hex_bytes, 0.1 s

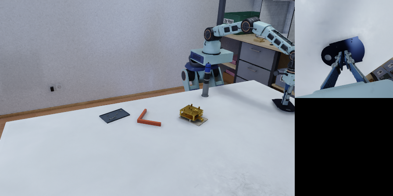R 817 625 1253, 0 100 0, 16 0 99, 7. Base. Camera 663, 0 43 90, 100 1 0

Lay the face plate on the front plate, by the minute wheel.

8067FD7C6800800800FF6800800800
